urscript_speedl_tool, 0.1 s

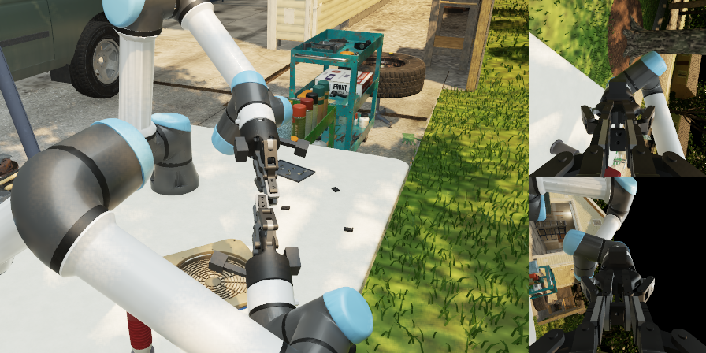R -3 456 792, -11 -44 89, 13 -89 -43, 26. L 15 437 838, 17 45 -88, 13 -89 -43, 15. Camera 732, 0 44 90, 100 -1 0

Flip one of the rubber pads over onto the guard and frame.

speedl(in_tool([0.000, 0.000, 0.000, 0.00, 0.00, 0.00]), a=5) # right
rq_move(254) # right
speedl(in_tool([0.000, 0.000, 0.000, 0.00, 0.00, 0.00]), a=5) # left
rq_move(254) # left
